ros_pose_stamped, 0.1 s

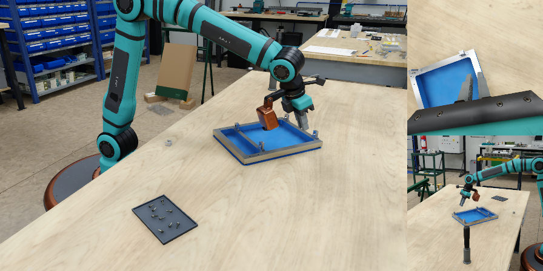R 816 -30 95, 32 23 -92, 58 -82 0, 12. Base. Camera 812 -1023 518, -29 85 -44, 94 33 0
pose: {position: {x: 0.8162, y: -0.0301, z: 0.0945}, orientation: {x: -0.933, y: -0.298, z: -0.192, w: 0.061}}
gripper: {position: 0.0122}
base: {forward: 0.0000, left: 0.0000, turn_left: 0.000}

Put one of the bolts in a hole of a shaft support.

pose: {position: {x: 0.7804, y: -0.0900, z: 0.0969}, orientation: {x: -0.959, y: -0.260, z: -0.113, w: 0.033}}
